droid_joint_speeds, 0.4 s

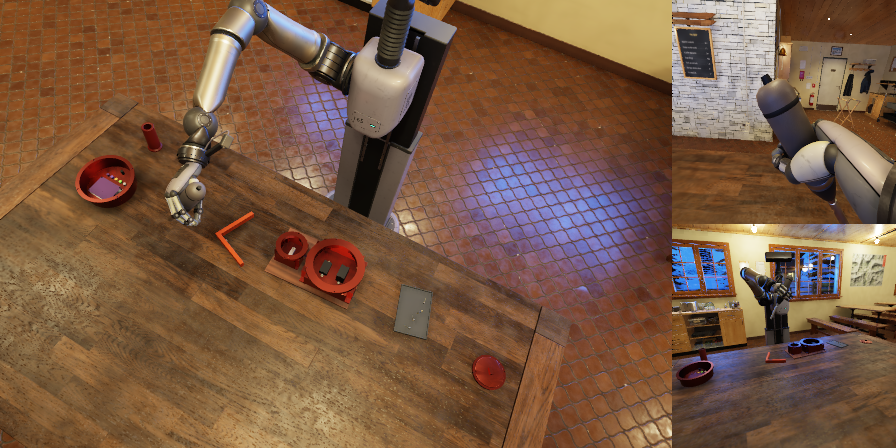R joints 143 31 22 85 19 -5 -8, 673 -139 409, 39 67 -63, 92 -33 22, 0, tips 14 40 101, 18 47 104, 4 46 104, -11 45 103. Torso joints 773. Base. Camera 977 258 1168, -50 -17 -85, -47 88 10

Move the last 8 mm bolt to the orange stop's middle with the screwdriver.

[-0.41, 0.32, 0.37, 0.27, -0.12, 0.62, -0.06, 1.00, 0.000, 0.000, 0.000, 0.000, 0.000, 0.000, 0.000, 0.000, 0.000, 0.000, -0.003, 0.000, 0.000, 0.000, 0.000, 0.000]
